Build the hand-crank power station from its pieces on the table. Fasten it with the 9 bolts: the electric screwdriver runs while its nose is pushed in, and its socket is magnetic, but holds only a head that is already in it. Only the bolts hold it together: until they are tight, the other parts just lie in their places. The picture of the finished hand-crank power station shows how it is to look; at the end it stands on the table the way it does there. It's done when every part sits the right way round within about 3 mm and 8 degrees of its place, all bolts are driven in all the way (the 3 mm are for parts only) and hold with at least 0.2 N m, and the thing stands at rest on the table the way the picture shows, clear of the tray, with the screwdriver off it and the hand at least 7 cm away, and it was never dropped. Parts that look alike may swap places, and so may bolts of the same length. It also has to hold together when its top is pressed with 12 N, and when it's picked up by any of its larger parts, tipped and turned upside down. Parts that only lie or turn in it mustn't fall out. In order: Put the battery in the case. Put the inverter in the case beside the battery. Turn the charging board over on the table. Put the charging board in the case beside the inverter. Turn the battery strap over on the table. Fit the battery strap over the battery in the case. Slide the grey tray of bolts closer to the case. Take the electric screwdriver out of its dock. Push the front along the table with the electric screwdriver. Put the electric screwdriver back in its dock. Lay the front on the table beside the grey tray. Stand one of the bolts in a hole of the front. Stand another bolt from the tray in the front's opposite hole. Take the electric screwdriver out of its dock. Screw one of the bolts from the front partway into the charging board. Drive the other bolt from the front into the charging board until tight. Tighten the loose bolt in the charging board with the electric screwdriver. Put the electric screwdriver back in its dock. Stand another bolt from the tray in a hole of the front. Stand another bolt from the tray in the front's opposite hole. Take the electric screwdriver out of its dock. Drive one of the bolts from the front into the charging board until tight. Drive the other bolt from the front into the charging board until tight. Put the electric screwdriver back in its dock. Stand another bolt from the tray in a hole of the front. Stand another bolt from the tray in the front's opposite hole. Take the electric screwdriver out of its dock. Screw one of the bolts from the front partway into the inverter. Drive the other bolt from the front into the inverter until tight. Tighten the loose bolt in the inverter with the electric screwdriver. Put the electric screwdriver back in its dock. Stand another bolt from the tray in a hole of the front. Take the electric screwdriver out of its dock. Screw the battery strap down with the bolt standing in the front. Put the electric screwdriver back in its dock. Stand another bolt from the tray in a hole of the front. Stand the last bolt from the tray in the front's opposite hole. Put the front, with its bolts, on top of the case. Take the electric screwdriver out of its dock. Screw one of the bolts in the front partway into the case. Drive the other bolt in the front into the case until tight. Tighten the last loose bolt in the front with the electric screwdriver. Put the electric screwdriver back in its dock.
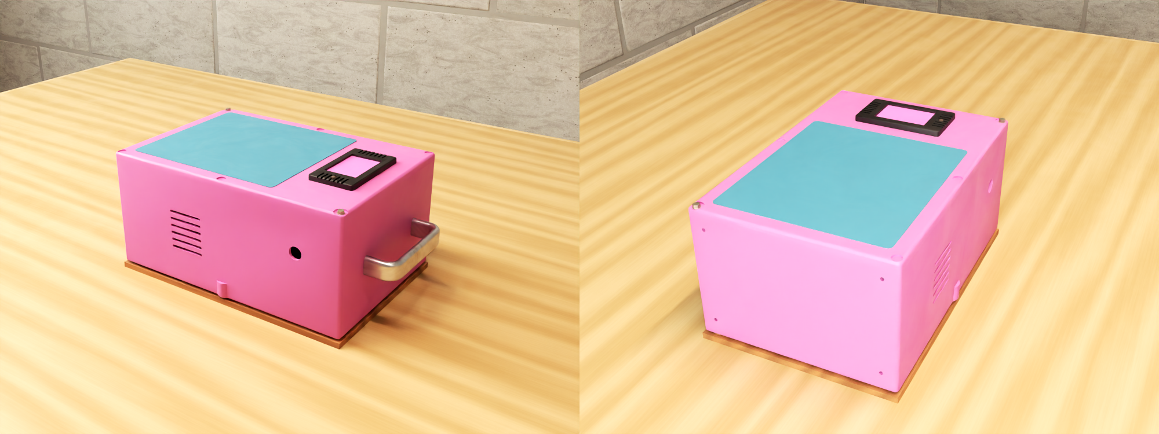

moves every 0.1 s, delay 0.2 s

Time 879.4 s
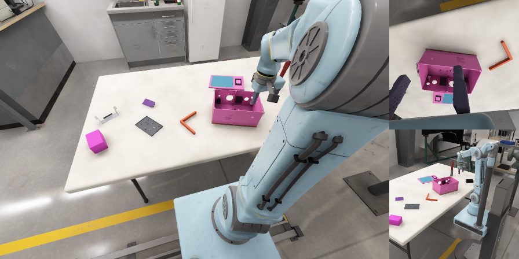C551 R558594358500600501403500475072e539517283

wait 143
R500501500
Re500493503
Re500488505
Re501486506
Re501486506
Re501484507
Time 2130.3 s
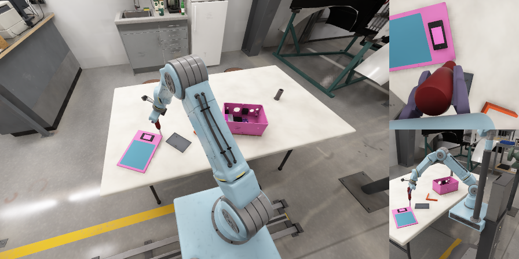C551 R442654397460590516525494597034e494554337

R500488499
R502489499
R506491499
R508493498
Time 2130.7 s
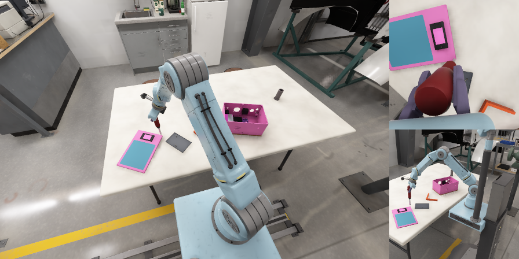C551 R442650396460590516525494597034e494551334

R506496498
hold
hold
R500499500
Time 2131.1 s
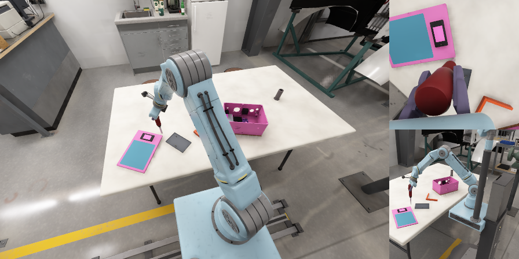C551 R444648396460590516525494597034e496549334

hold
hold
hold
hold
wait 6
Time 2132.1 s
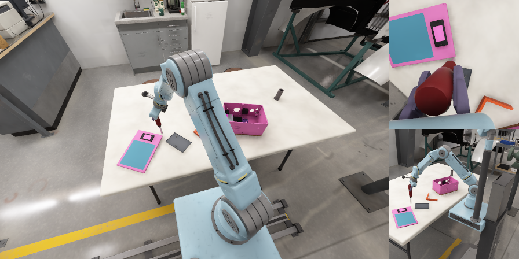C551 R444648396460590516525494597034e496549334

hold
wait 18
R500498500
R500489499
R501477499
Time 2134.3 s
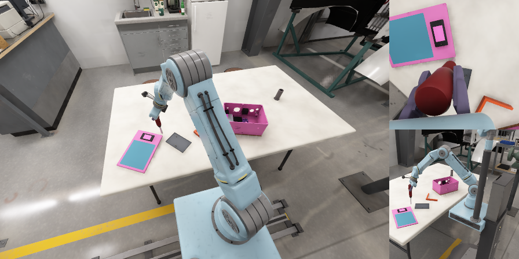C551 R444648396460590516525494597034e496549334

R502461500
R504451501499501500500e509481482
R511448505499504500500
R521453509499507499500
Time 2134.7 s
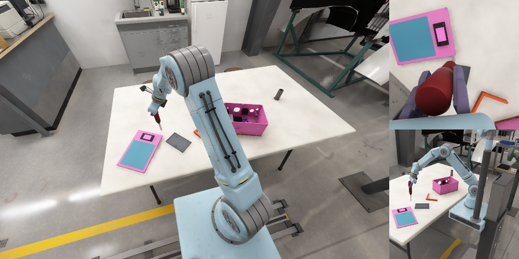C551 R445633396460591515526495597034e498543327

R532463513498510499500
R543473516498513498500
R550485518498515498500
R551494518497515498500
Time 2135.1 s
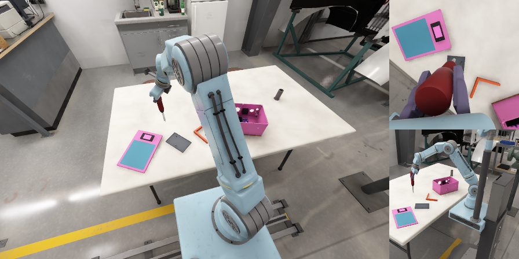C551 R461616402466592519542497591034e504537322

R551498517497516498500
R552498517498516498500
R553498516499516499500
R553499517499516499500
